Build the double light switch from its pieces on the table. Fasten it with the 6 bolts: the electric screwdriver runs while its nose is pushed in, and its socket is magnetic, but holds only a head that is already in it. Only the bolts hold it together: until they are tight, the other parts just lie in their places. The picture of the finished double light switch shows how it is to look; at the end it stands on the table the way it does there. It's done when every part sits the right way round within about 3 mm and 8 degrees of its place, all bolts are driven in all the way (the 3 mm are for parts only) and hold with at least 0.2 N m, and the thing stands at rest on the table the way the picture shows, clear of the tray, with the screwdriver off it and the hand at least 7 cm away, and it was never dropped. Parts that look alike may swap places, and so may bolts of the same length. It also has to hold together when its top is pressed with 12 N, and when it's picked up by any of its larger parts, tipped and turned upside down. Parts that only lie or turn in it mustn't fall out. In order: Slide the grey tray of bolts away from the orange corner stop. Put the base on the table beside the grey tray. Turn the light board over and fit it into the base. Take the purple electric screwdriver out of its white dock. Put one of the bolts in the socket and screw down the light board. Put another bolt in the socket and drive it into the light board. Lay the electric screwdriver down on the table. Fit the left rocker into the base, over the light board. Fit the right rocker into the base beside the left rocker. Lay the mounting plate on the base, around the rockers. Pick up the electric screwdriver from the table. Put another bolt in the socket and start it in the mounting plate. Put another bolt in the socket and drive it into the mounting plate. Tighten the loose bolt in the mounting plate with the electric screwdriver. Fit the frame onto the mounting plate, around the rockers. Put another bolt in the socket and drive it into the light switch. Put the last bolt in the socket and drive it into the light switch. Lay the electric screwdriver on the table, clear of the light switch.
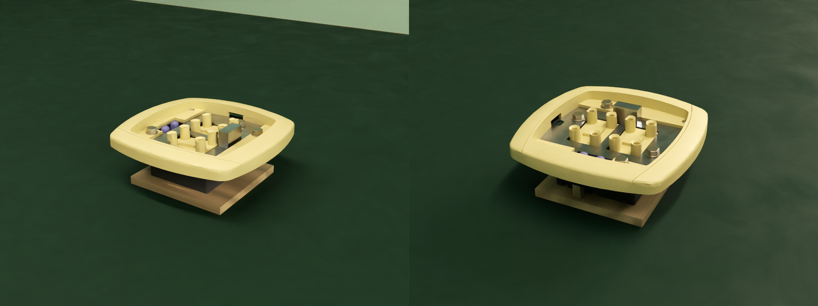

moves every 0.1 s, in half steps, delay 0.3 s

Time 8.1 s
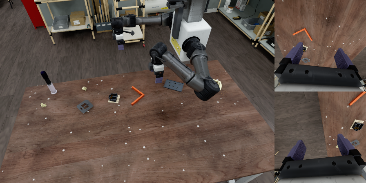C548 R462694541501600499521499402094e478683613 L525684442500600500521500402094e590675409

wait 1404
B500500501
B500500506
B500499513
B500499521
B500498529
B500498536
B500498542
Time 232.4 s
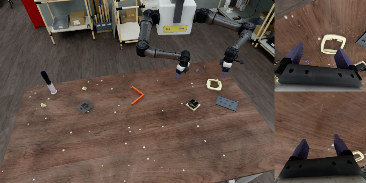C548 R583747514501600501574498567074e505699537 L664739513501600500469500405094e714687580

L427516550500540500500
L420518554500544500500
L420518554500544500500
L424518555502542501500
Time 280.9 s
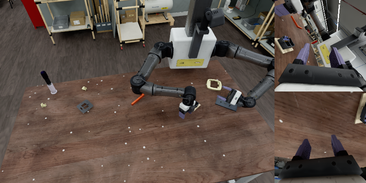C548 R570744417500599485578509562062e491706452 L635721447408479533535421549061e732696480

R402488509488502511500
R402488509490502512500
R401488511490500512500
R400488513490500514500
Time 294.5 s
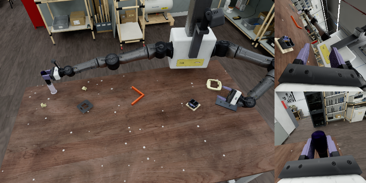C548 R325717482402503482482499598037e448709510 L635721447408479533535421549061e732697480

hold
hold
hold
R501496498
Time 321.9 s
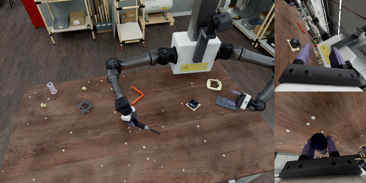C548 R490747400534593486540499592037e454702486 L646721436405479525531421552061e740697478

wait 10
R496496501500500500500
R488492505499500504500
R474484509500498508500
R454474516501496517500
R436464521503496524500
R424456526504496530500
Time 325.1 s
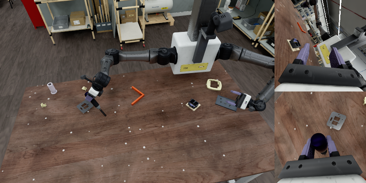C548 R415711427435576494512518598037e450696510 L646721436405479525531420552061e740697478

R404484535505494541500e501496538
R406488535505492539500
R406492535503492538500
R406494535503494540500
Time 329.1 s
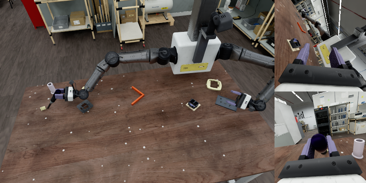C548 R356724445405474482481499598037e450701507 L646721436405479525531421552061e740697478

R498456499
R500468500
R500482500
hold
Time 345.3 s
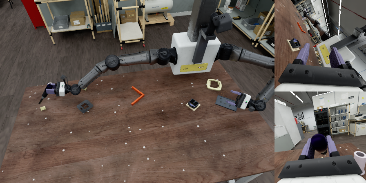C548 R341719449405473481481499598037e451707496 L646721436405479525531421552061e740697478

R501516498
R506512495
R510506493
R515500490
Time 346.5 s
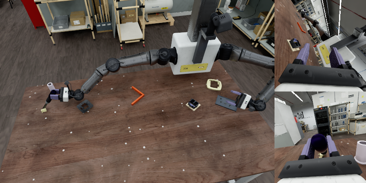C548 R348727444405474482481499598037e451706498 L646721436405479525531421552061e740697478

R518498487
R518498487
R518498487
R516496488
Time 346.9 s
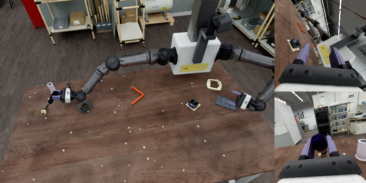C548 R352727442405474482481499598037e450704500 L646721436405479525531421552061e740697478

R511494491
R506490495
R501482498
R498472501
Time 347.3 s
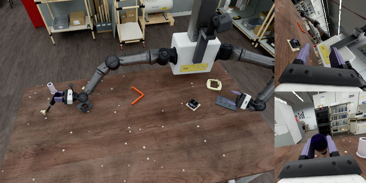C548 R356727439405474482481499598037e450704501 L646721436405479525531421552061e740697478

R496460501
R498452501
R498450499
R498458499
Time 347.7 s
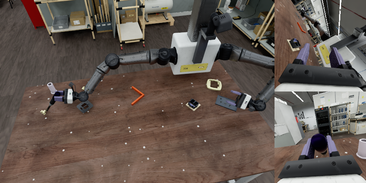C548 R357723439405474482481499598037e450702504 L646721436405479525531421552061e740697478

R500470500
R500482500
hold
hold
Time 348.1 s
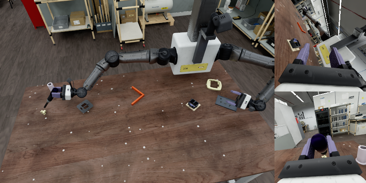C548 R357713439405474482481499598037e450700507 L646721436405479525531421552061e740697478

hold
hold
hold
hold
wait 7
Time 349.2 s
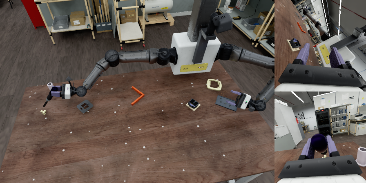C548 R357712439405474482481499598037e450700507 L646721436405479525531421552061e740697478

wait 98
B504500499
B515501495
B530503490
B544504485
B553505483
B556507482
B552507483
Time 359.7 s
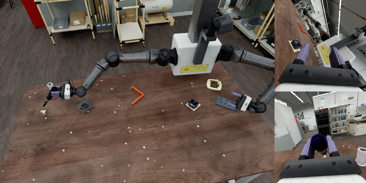C548 R356712437405474483483499599037e451700500 L646721428406479526532420551061e741697463

B543506486
B530505490
B515502495
hold
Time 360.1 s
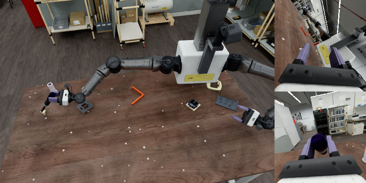C548 R357712425404474489488500599037e455700486 L646720401407480532535421550061e742697434

hold
hold
hold
hold
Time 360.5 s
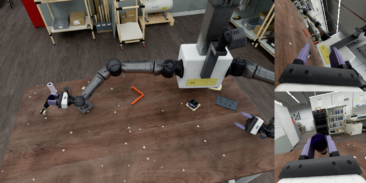C548 R357712422404474490490499599037e456700483 L645721395408479533535421549061e742697429

hold
hold
hold
hold
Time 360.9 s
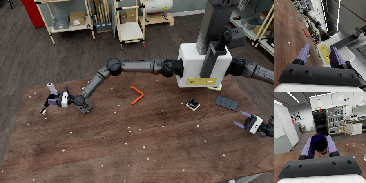C548 R357712423404474490490499599037e456700483 L646721395408479533535421550061e742697429

hold
hold
hold
hold
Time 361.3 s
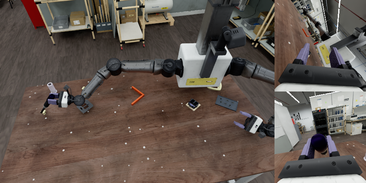C548 R357712423404474490490499599037e456700483 L645721395408479533535421549061e742697429

hold
hold
hold
hold
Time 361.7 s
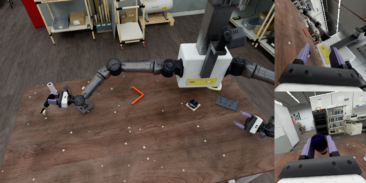C548 R357712423404474490490499599037e456700483 L645721395408479533535421549061e742697429

hold
R491498504500498500500
R481500509501498498500
R464504517501494496500
R450506523502492492500
R445512526502492492500
R452520523500492492500
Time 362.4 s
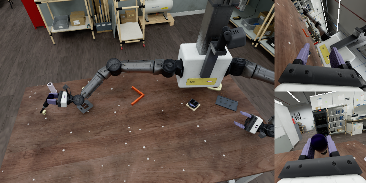C548 R354713424404475488488499599037e456700482 L645721395408479533535421549061e742697429

R468528516500494494500
R483534508
R494536500
R498530499
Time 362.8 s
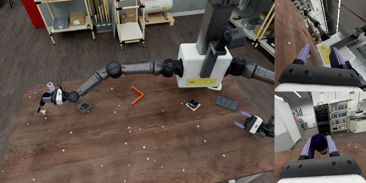C548 R344716430403481482482500598037e456703476 L645721395408479533535421549061e742697429

R501520502
R505512506
R510506509
R513500512
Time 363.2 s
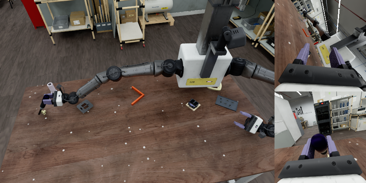C548 R343723430403482482481500598037e456706472 L646721395408479533535421549061e742697429

R514498515
R514498515
R516498515
R518496518
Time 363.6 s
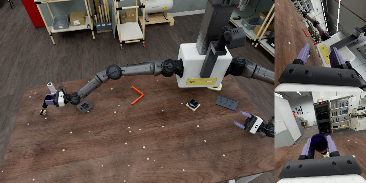C548 R345725432403482482482500598037e456703478 L645721395408479533535421549061e742697429

R516496517
R516498517
R516498515
R516498515
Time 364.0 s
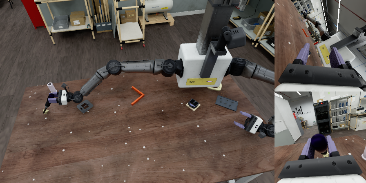C548 R349725436403482482481500598037e456699485 L645721395408479533535421549061e742697429

R516498515
R518498518e504490530
R516498515
R516498515
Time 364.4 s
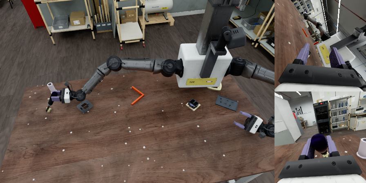C548 R353725439403482482481500598037e456695491 L645721395408479533535421549061e742697429

R513496512
R508492509
R501486502
R498478499
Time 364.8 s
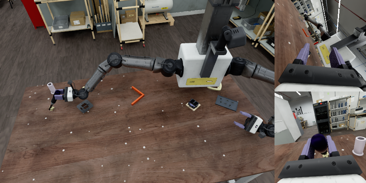C548 R357725443403482482481500598037e457693496 L645721395408479533535421549061e742697429

R496464499
R498454499
R498452499
R500454500
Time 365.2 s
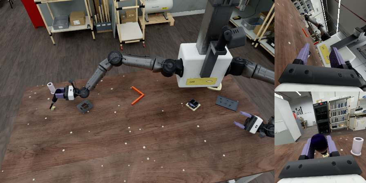C548 R358722443403482482481500598037e458691498 L645721395408479533535421549061e742697429

R500464500
R498476499
R498488499
hold
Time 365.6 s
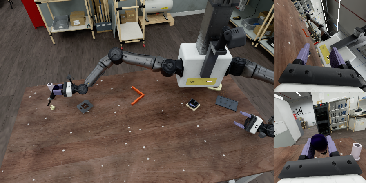C548 R358711443403482482481499598037e459688502 L645721395408479533535421549061e742697429

hold
hold
hold
hold
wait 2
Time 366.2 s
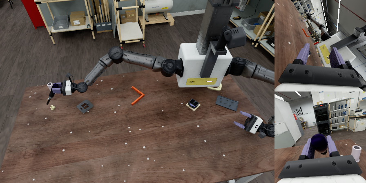C548 R358710443403482482481500598037e459688502 L645721395408479533535421549061e742697429

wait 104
R496496499500500500500
R490496499501500496500
R478496498503500490500
R464494496505500483500
R454496495504500478500
R452502494505500476500
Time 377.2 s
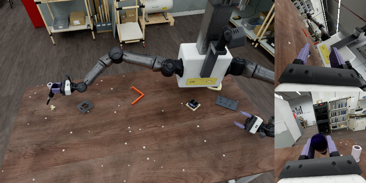C548 R356710443403486481481499598037e459688501 L646721395408479533535421549061e742697429

R460510495504500478500
R472520496503500484500
R484528497502500492500
R492534498
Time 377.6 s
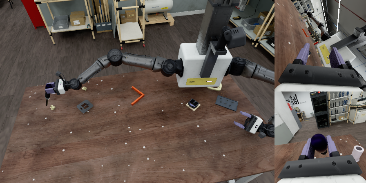C548 R346711442402504481481499598037e457689493 L645721395408479533535421549061e742697429

R498530499500500500500
R502522501
R505514504
R511508505
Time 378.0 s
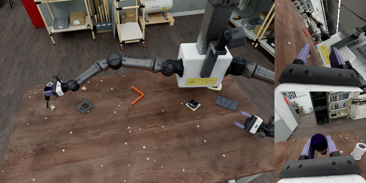C548 R344718442402508481481499598037e456692489 L645721395408479533535421549061e742697429

R517502505
R520500504
R522498504
R522496504e507490527
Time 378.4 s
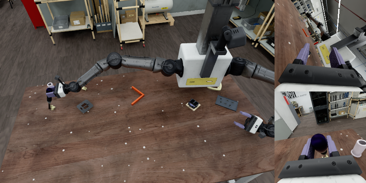C548 R346720443402508481481499598037e457691492 L645721395408479533535421549061e742697429

R522498504
R522498504
R524498505
R522498504
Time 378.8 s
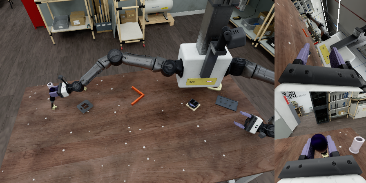C548 R352720443402508481481499598037e458688497 L645721395408479533535421549061e742698429

R522498504
R522498504
R522498504
R521498506
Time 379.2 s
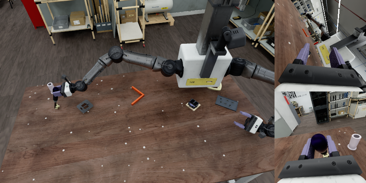C548 R357720445402508481481499598037e459685501 L645721395408479533535421549061e742698429

R520498504
R516494503
R508488502
R502482501
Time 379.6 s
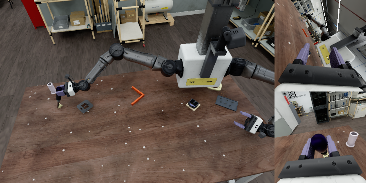C548 R362720446402508481481499598037e461682505 L645721395408479533535421549061e742698429

R498472499
R496458499
R494450500
R496452501
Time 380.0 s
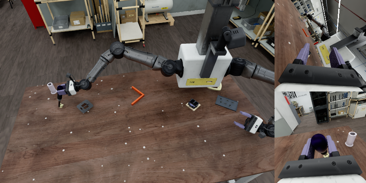C548 R363717446402508481481499598037e462680506 L645721395408479533535421549061e742698429

R498460499e506488508
R500472500
R500482500
hold
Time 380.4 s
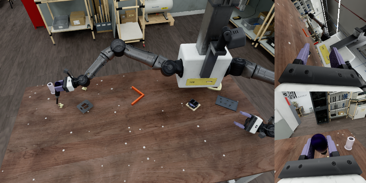C548 R362707446402508481481499598037e463676507 L645721395408479533535421549061e742698429

hold
R498498499
hold
hold
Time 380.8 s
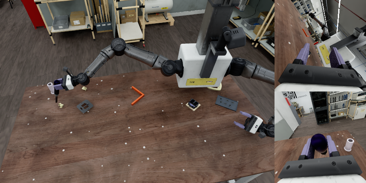C548 R362705446402508481481499598037e463675508 L645721395408479533535421549061e742698429

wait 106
R501498498 L500500500500500500460
R503500488499498498500 L500502500499502498460
R509500476499496496500 L502502499495502496460
R519500456500492494500 L505504497492504493460
R529502438498490491500 L507508496489506488461
R536502421497488489500 L509510496487508486500
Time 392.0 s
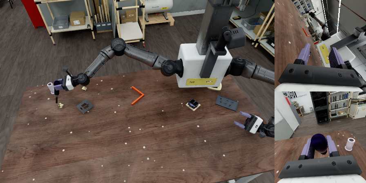C548 R364705443403510480480500598037e463675507 L646721395408481534535421550049e742697429

R540500412496486486500e493500475 L512510495486510485500
R547498412498486487500 L512508495484510485500
R549496416498486487500 L512510495484510485500
R551498417497486489500 L514512496484510485500
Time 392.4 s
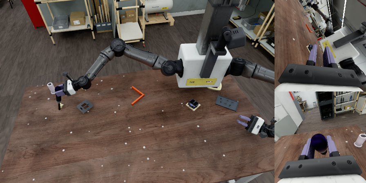C548 R371706427406518471471504596037e462674502 L648723395409494540530423556013e742694428

R553498418497486489500 L514510496484510485500
R559500419497484489500 L511510497484510485500
R560498422497484489500e492514477 L512510495484510485500
R560498422499484489500 L514512496484510485500
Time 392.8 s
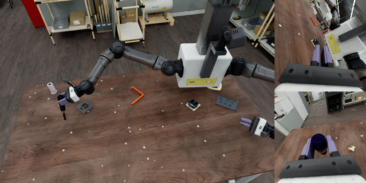C548 R383706409412527461462509592037e461673496 L651725394412509547526427563009e740690427

R562498422498484491500 L514510496484510483500e497494497
R564498425498486491500 L512510493484510483500
R567498426496484491500 L512512493484510485500
R569500428496484491500 L514512496484510485500
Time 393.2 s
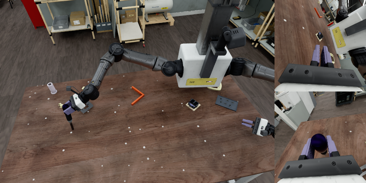C548 R396706392419533451452513587037e460676491 L654728393418526551523432570009e740688427

R570498431498484491500 L514510496484510485500
R573500434498484491500 L514510494484510485500
R575498436498484493500 L514510494484510485500
R577500437498484493500 L514508494484510485500
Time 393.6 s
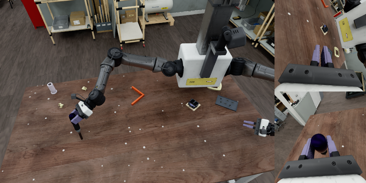C548 R411706377428538442444518581037e458682484 L658730392426541553521439576009e738685426

R578502439498482493500 L514510494484510485500e496492499
R580502440498482493500 L514510494484510483500e500500500
R581500442498482493500 L514510494484510483500
R583498445497484495500 L515510492484510485500
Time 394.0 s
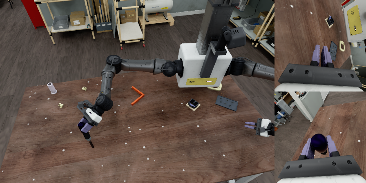C548 R428706363438541433435522573037e456693476 L661732390436556552520447582009e737682426

R584498447499484496500 L515510492484510485500
R588500449499482496500 L515510492484510485500
R589500451497480495500e518544445 L515510492484510485500
R591502454497480495500 L514508494484510485500
